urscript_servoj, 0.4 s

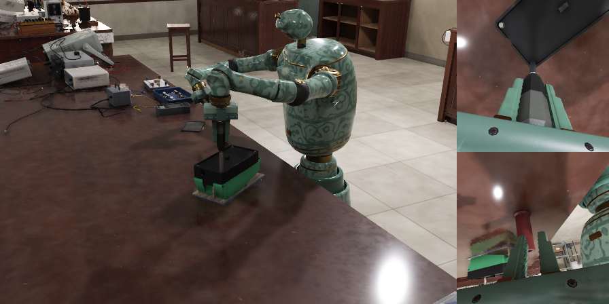R joints 78 53 -68 95 149 -99 132, 477 -189 118, -30 63 -72, -91 -42 0, 16. L joints 110 50 -77 50 132 -135 -50, 602 491 243, 0 0 -100, -98 18 0, 29. Torso joints 225. Base. Camera 982 2056 843, -23 -90 -37, -97 25 -1
servoj([1.3637, 0.9294, -1.1913, 1.6515, 2.5984, -1.7363, 2.3015]) # right
rq_move(219) # right
servoj([1.9147, 0.8653, -1.3443, 0.8722, 2.2987, -2.3532, -0.8744]) # left
rq_move(188) # left
set_torso([0.225])
set_base([0.000, 0.000, 0.0000])

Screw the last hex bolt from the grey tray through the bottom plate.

servoj([1.3662, 0.9277, -1.1922, 1.6505, 2.5984, -1.7379, 2.3042]) # right
servoj([1.9027, 0.8674, -1.3419, 0.8720, 2.2942, -2.3422, -0.8829]) # left
rq_move(211) # left
